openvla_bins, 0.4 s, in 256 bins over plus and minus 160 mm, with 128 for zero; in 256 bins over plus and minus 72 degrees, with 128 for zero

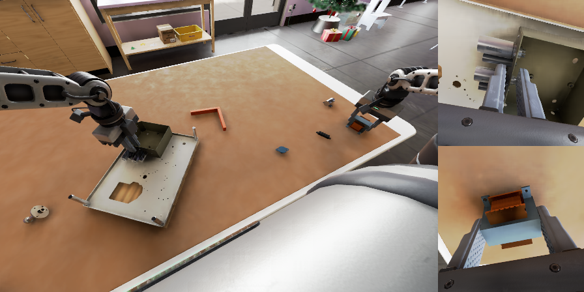R 573 -94 616, 17 47 87, -60 -65 47, 61. L -280 0 499, 0 58 81, 22 -79 57, 14. Base. Head -25 54. Camera 1234, 0 -59 -81

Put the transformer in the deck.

127 126 125 128 128 128 109 128 124 123 128 128 128 36 128 128 128 128 128
